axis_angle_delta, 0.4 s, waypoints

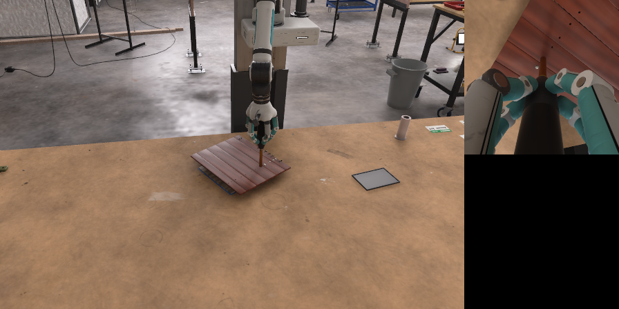R 630 -137 167, 1 4 -100, -97 -23 -2, 27, tips 0 -21 147, 20 -7 146, 13 17 146, -12 18 146, -21 -6 146. Base. Camera 1743 -397 864, -82 11 -56, 14 99 0

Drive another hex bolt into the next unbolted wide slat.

position: -0.4 0.1 -1.5; rotation: -0.26 0.96 -0.08 0.4; gripper: 1.2; thumb: 0.0 2.6 -1.6; index: -3.3 1.1 -2.4; middle: -2.0 -2.8 -2.4; ring: 2.0 -3.0 -2.5; little: 3.4 1.1 -2.4
base: 0.0 0.0 0.0
